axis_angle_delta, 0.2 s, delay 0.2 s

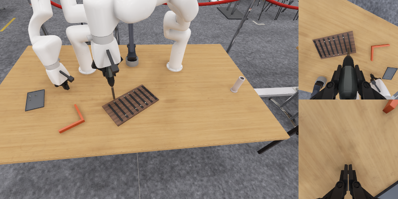R 275 -425 802, 6 11 -99, 87 -50 0, 2. L 472 -108 1073, -1 1 -100, 38 -93 -1, 30. Camera 1005 -18 1514, -63 11 -77, 11 99 6

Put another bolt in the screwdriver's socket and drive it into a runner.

right position: 3.0 -2.0 0.3; rotation: 0.86 -0.51 0.00 17.3; gripper: 0.0
left position: 0.0 0.0 0.1; gripper: 0.0
